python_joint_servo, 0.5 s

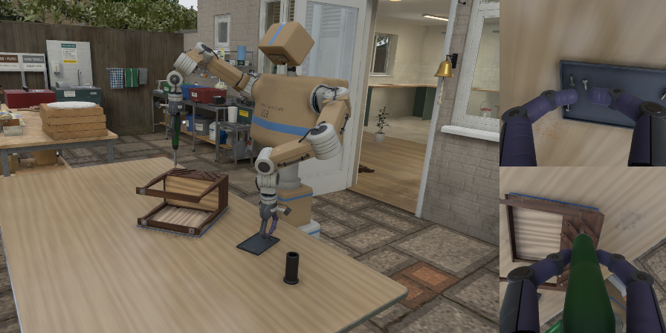R joints 125 16 -126 82 -72 35 -74, 454 -233 324, 1 -3 -100, -71 -71 2, 23, tips 0 -19 145, 0 21 146. L joints 68 39 -100 94 -68 -11 -12, 313 270 24, -13 -6 -99, 89 42 -15, 11, tips 0 14 130, 0 -13 130. Torso joints 554. Base. Camera 1124 1257 654, -56 -78 -28, -82 57 4
right.servo_j([2.189, 0.284, -2.198, 1.435, -1.248, 0.605, -1.293])
right.gripper.move(0.023)
right.move_thumb(0.000, -0.019, 0.145)
right.move_index(0.000, 0.021, 0.146)
left.servo_j([1.194, 0.674, -1.752, 1.637, -1.185, -0.186, -0.204])
left.gripper.move(0.011)
left.move_thumb(0.000, 0.014, 0.130)
left.move_index(0.000, -0.013, 0.130)
torso.move(0.554)
base.move(0.000, 0.000, 0.000)

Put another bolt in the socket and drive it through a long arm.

right.servo_j([2.187, 0.289, -2.197, 1.442, -1.246, 0.594, -1.289])
right.gripper.move(0.007)
right.move_thumb(0.000, 0.007, 0.133)
right.move_index(0.000, -0.021, 0.122)
left.servo_j([1.190, 0.667, -1.754, 1.630, -1.183, -0.192, -0.202])
